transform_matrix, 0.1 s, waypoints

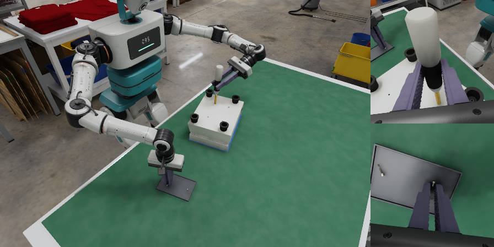R 539 -322 17, -1 2 -100, -90 -43 0, 9. L 463 138 219, -38 -81 -45, -90 43 0, 29. Base. Camera 916 -694 840, -45 58 -68, 79 61 0
right matrix: 0.426 -0.905 -0.008 0.539 -0.905 -0.426 0.018 -0.322 -0.020 -0.001 -1.000 0.017; gripper: 0.009
left matrix: -0.195 -0.903 -0.384 0.463 -0.407 0.431 -0.806 0.138 0.893 -0.001 -0.451 0.219; gripper: 0.029
base: 0.000 0.000 0.000

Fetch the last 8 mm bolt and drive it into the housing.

right matrix: 0.420 -0.908 -0.007 0.539 -0.907 -0.420 0.018 -0.322 -0.019 -0.001 -1.000 0.015; gripper: 0.010
left matrix: -0.194 -0.903 -0.383 0.463 -0.411 0.429 -0.804 0.138 0.890 0.001 -0.455 0.214; gripper: 0.000
